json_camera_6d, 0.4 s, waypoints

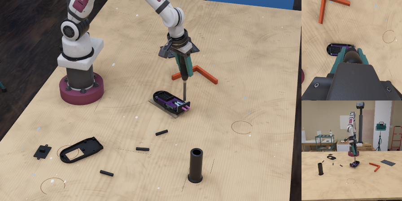R 124 -105 1773, 22 65 73, 69 43 -59, 32. Camera 1160, -1 -80 -60
{"arm": {"position": [0.124, -0.105, 1.773], "rotation": [0.694, -0.626, 0.355, 0.686, 0.426, -0.589], "gripper": 0.032}}

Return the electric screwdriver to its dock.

{"arm": {"position": [0.129, -0.112, 1.775], "rotation": [0.694, -0.626, 0.355, 0.686, 0.426, -0.589], "gripper": 0.023}}
